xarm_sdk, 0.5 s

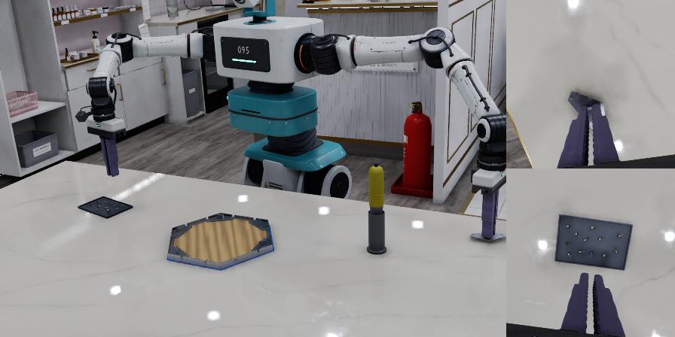R 512 -232 103, 0 0 -100, 5 -100 0, 8. L 102 759 23, 0 0 -100, 100 10 0, 7. Base. Camera 1464 1359 721, -66 -68 -34, -70 71 -7
right.set_servo_cartesian([511.9, -232.2, 103.1, -179.8, -0.1, 2.8])
right.set_gripper_position(54)
left.set_servo_cartesian([102.4, 759.4, 22.7, 180.0, 0.1, 95.7])
left.set_gripper_position(44)
base.move(0.0, 0.0, 0.0)

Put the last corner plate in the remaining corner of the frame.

right.set_servo_cartesian([511.9, -232.3, 103.1, -179.8, -0.1, 2.8])
right.set_gripper_position(60)
left.set_servo_cartesian([121.8, 698.5, 68.8, 180.0, -0.2, 96.6])
left.set_gripper_position(0)
base.move(-0.3, 0.0, 0.0)
